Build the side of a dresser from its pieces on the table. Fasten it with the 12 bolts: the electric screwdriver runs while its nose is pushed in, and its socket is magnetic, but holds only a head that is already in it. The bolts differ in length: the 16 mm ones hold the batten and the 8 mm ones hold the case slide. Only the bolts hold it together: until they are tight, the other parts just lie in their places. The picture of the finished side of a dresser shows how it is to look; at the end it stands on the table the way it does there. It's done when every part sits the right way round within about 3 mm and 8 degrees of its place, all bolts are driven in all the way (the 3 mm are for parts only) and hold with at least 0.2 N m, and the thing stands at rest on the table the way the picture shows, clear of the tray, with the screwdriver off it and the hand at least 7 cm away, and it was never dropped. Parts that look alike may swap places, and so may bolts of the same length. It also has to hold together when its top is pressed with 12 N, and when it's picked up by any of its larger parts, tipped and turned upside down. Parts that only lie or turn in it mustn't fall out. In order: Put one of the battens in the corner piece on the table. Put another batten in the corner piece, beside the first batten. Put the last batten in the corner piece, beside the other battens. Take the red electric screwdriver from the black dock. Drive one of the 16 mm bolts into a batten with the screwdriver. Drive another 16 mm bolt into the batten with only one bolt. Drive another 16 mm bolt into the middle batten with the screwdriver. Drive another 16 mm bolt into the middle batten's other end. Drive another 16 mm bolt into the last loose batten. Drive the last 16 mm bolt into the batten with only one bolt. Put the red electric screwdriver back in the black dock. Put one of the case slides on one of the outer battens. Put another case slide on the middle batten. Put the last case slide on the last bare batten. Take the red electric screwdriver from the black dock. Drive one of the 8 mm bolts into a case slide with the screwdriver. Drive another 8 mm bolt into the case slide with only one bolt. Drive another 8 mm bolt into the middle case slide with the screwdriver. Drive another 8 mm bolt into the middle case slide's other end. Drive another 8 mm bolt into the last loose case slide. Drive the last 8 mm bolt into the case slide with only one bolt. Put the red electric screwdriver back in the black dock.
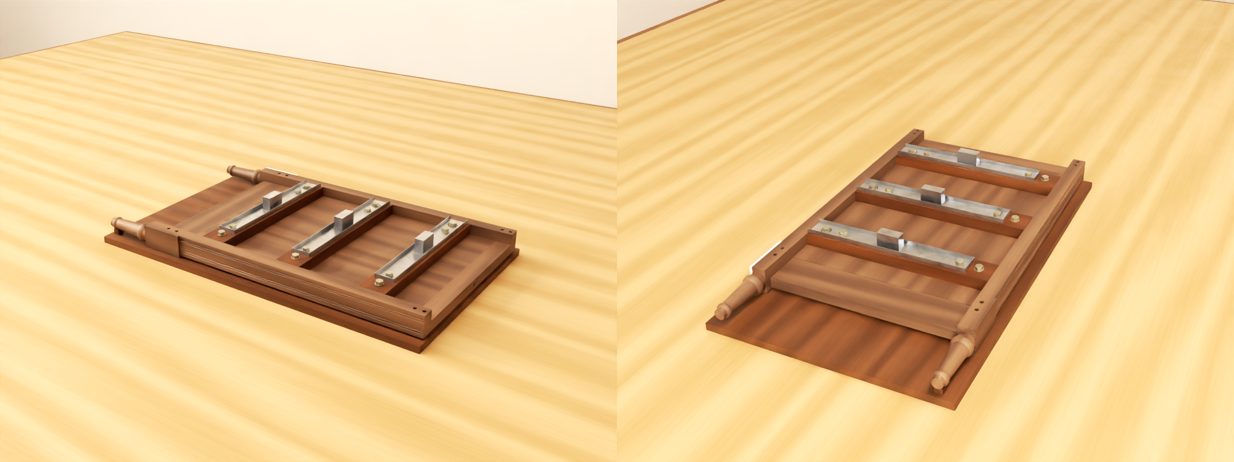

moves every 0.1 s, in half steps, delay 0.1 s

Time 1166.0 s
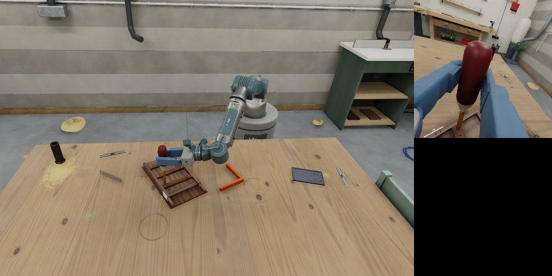C534 R452679474402517513513500599032e547632548

hold
hold
hold
hold
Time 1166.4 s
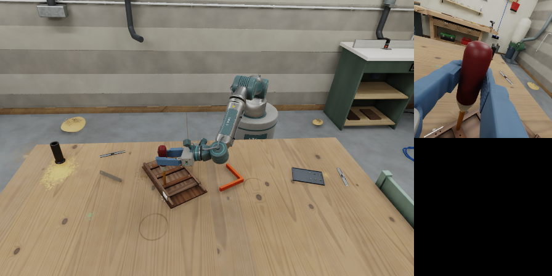C534 R452679474402517512513500599032e547632548

R502506502
hold
hold
hold
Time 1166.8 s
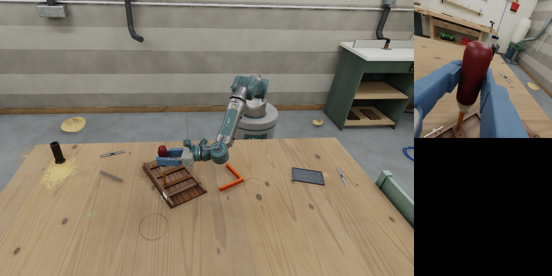C534 R452679474402517513513500599032e547632548

R501506504
hold
R500506502
hold
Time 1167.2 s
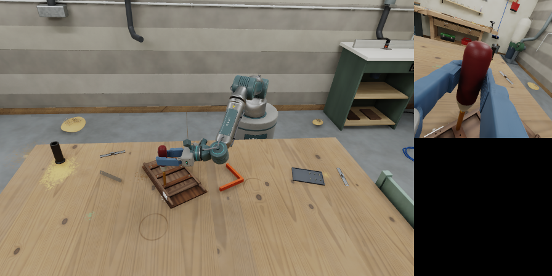C534 R452679474402517512513500599032e547632548

hold
R502506504
hold
hold
